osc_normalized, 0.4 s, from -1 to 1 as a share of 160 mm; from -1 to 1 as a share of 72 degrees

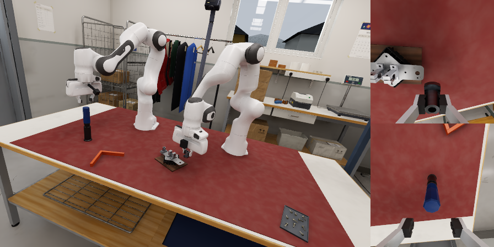R 450 -533 262, 0 0 -100, 99 -14 0, 56. L 458 119 113, 0 1 -100, 36 93 1, 18. Camera 1262 304 576, -90 -25 -35, -31 94 13

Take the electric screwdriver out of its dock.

[0.000, 0.000, 0.000, 0.000, 0.000, 0.000, -0.40, -0.077, -0.183, -0.148, 0.002, -0.002, -0.038, 1.00]
